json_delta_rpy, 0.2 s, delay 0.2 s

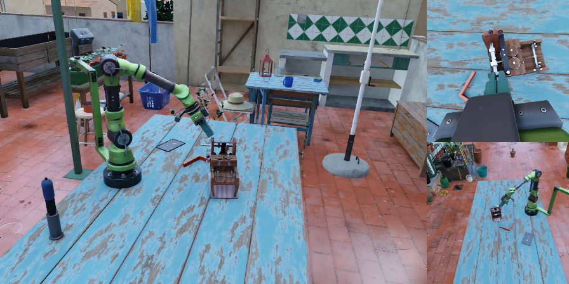R 348 -185 226, 46 -33 -83, -54 -84 4, 6. Camera -461 -1364 811, 53 75 -40, 83 -56 4

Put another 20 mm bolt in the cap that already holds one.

{"arm": {"position": {"x": -0.2, "y": -0.2, "z": -3.6}, "grip": 0.00}}
